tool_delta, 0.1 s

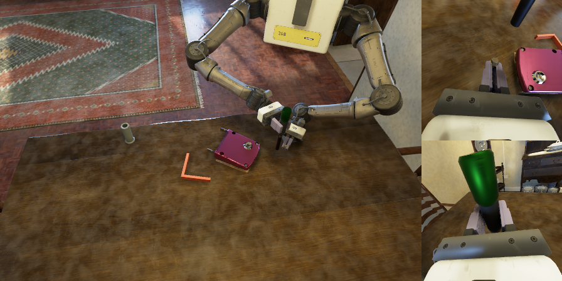R 265 800 723, 49 0 -87, -87 0 -49, 29. L 317 991 774, -48 41 -77, -86 -6 51, 5. Base. Camera 1095, -1 77 63, 100 1 0

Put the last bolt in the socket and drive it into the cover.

R507480511500500500489 L515493530494519508495
